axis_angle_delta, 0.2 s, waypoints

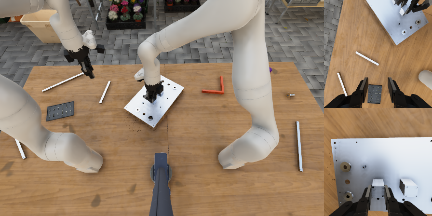R 369 35 97, -5 3 -100, 81 -59 -5, 26. L 410 310 266, 0 0 -100, -95 -31 0, 43. Camera -94 -2 808, 49 -1 -87, -2 -100 0

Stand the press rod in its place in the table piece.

right position: 0.2 -0.3 -0.4; rotation: 0.64 0.77 0.00 3.2; gripper: 0.0
left position: -0.1 -0.1 -0.1; rotation: -0.74 0.52 -0.43 0.4
